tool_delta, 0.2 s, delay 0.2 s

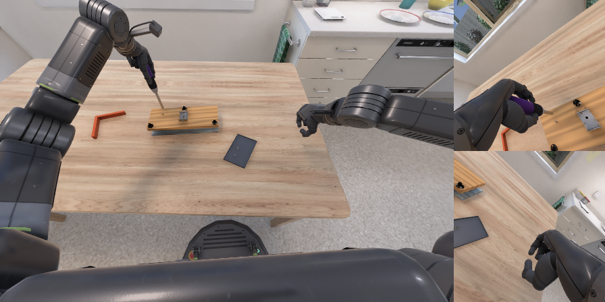R 261 415 349, 0 100 0, -6 0 100, 2, tips 18 34 107, 18 60 108, 7 43 74, -10 40 66, -21 39 60. L -288 340 541, -2 100 -7, 18 -6 -98, 23, tips 16 -27 124, 24 -64 125, 6 -66 124, -10 -43 56, -22 -42 50. Base. Head -3 53. Camera 558, 0 85 53, 100 0 0

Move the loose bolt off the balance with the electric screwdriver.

R500500500500500500501t500500500i499501500m500500499r500500500l500500501 L500500499500500500485t501479493i497511497m500511495r500500500l500500500 B500500500
